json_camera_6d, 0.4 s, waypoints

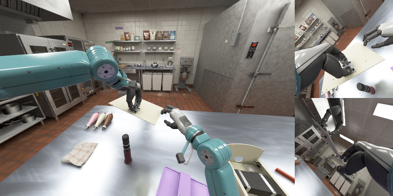R 84 92 468, -38 15 91, -23 -97 6, 26, tips 15 27 124, 21 69 126, 4 67 125. L -52 31 428, 6 86 51, -37 49 -79, 31, tips 14 -23 124, 21 -68 126, 5 -69 125. Base. Head -13 24. Camera 595, 0 -91 -41
{"right": {"position": [0.084, 0.092, 0.468], "rotation": [-0.896, 0.190, -0.401, -0.233, -0.971, 0.060], "gripper": 0.026, "thumb": [0.015, 0.027, 0.124], "index": [0.021, 0.069, 0.126], "middle": [0.004, 0.067, 0.125]}, "left": {"position": [-0.052, 0.031, 0.428], "rotation": [0.926, 0.146, -0.349, -0.374, 0.489, -0.788], "gripper": 0.031, "thumb": [0.014, -0.023, 0.124], "index": [0.021, -0.068, 0.126], "middle": [0.005, -0.069, 0.125]}, "base": [0.000, 0.000, 0.000], "head": [-0.235, 0.421]}

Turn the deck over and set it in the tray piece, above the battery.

{"right": {"position": [0.106, 0.108, 0.522], "rotation": [-0.939, 0.116, -0.324, -0.282, -0.799, 0.531], "gripper": 0.026, "thumb": [0.015, 0.027, 0.124], "index": [0.021, 0.067, 0.125], "middle": [0.004, 0.067, 0.126]}, "left": {"position": [-0.052, 0.028, 0.427], "rotation": [0.925, 0.142, -0.353, -0.375, 0.498, -0.782], "gripper": 0.015, "thumb": [0.020, -0.064, 0.107], "index": [0.020, -0.040, 0.115], "middle": [0.005, -0.052, 0.118]}, "base": [0.000, 0.000, 0.000], "head": [-0.236, 0.424]}
